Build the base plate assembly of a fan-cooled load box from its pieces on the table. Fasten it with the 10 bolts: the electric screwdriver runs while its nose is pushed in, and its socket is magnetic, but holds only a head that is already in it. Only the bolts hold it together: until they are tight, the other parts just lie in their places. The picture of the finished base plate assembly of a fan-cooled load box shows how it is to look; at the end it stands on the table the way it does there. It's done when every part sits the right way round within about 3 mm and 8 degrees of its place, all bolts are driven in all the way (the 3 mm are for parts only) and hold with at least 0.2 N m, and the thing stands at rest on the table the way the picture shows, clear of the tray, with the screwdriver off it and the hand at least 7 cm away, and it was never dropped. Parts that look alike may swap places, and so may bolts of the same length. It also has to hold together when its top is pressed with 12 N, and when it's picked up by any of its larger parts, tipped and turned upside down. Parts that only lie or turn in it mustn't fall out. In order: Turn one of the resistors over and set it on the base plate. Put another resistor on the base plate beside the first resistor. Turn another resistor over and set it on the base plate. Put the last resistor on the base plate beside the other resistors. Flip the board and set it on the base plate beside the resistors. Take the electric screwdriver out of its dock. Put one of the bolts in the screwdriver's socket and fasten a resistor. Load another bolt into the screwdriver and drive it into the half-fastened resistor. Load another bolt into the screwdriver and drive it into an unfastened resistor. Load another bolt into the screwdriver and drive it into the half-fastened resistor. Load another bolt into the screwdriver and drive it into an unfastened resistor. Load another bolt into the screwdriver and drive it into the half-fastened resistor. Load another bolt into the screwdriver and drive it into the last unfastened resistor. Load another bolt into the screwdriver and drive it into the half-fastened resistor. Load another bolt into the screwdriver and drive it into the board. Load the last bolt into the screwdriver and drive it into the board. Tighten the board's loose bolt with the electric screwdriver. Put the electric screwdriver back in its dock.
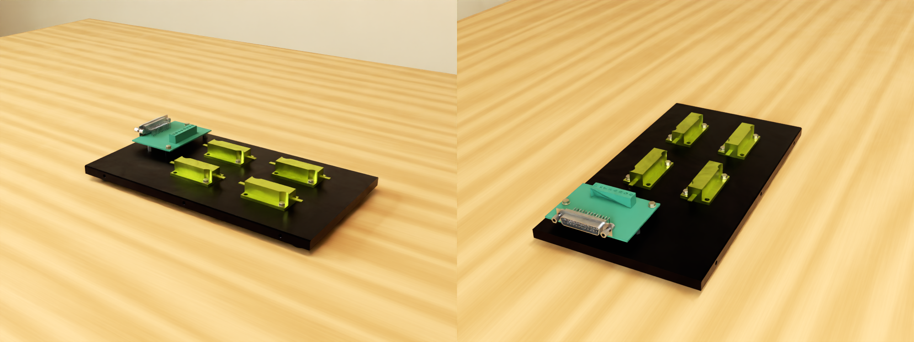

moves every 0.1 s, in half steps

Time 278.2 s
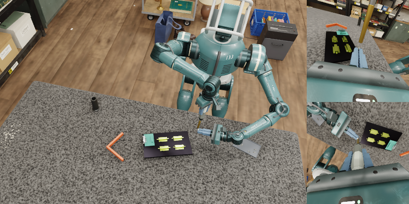C552 R579769446500600500417500445027e521710493 L579814445408521533534499594002e693787464

R509508499
hold
hold
hold
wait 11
R497502499
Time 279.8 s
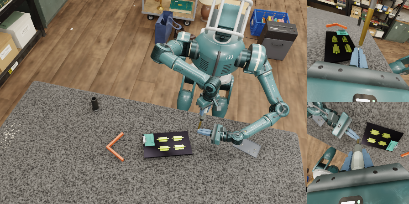C552 R579770446501600500417501445027e521711492 L579814445408521533534499594002e693787464

R494508499e499496503
R496510501
R498508501
R503504501
L500498500
